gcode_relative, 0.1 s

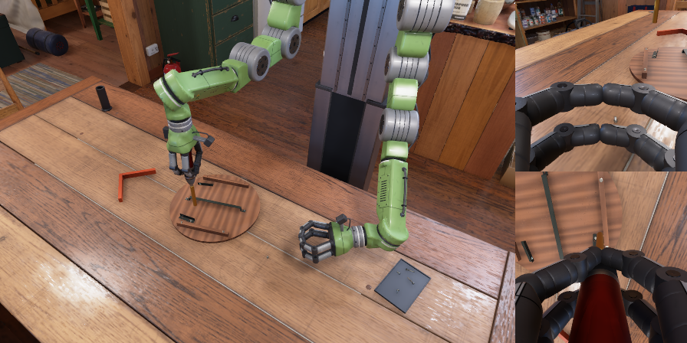R 585 -199 1015, 1 2 -100, 97 24 1, 0, tips 20 -5 145, 18 6 145, -18 8 145, -18 -11 146. L 527 129 864, 55 -82 -15, -83 -55 -7, 0, tips 19 6 130, 18 -5 129, -18 -7 130, -18 6 130. Base. Camera 1109 389 1710, -61 -41 -68, -56 83 0

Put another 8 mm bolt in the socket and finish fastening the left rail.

T2 G91 G1 X0.5 Y-4.8 Z-2.8 A3.4 B0.7 C-1.5 S11.7
T2 M100 (thumb) 0.0 1.3 0.2
T2 M100 (index) 0.0 -1.2 0.7
